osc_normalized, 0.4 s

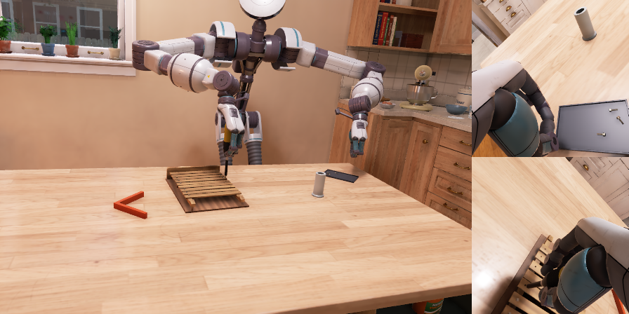R 753 -315 158, -16 -14 -98, 98 12 -18, 18, tips 22 40 153, 34 77 154, 9 80 154. L 668 305 95, 0 0 -100, -94 34 0, 0, tips 24 -50 133, 28 -64 135, 9 -55 88. Base. Camera 2050 -702 539, -91 30 -29, 29 96 8

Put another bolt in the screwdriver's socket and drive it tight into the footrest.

[0.008, 0.006, -0.023, 0.006, 0.002, 0.069, 0.94, 0.000, 0.000, 0.000, 0.000, 0.000, 0.000, 0.000, 0.000, 0.000, 0.000, 0.000, 0.000, 0.000, 0.000, 0.000, 1.00, 0.000, 0.000, 0.000, 0.000, 0.000, 0.000, 0.000, 0.000, 0.000, 0.000, 0.000, 0.000]
